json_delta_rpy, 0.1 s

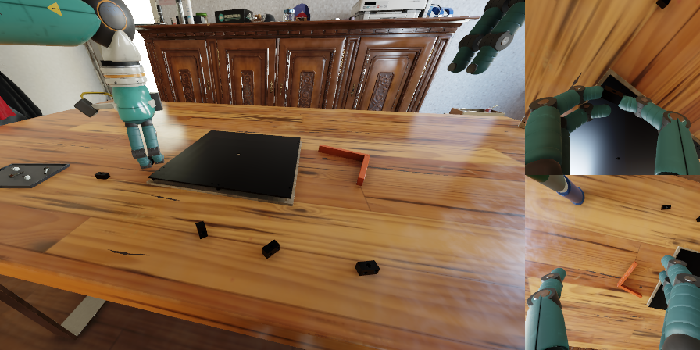R 420 -327 998, 0 0 -100, 0 100 0, 126, tips 0 -75 146, 12 74 147, -12 74 147. L 561 198 810, -1 0 -100, 95 33 -1, 12, tips 0 16 132, 12 -19 135, -12 -9 130. Base. Camera 193 -6 1001, 84 -6 -54, -7 -100 0

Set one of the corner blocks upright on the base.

{"left": {"position": {"x": 6.0, "y": -0.8, "z": -1.7}, "rotation": {"roll": 0.0, "pitch": 0.0, "yaw": -4.0}, "grip": 0.00}}
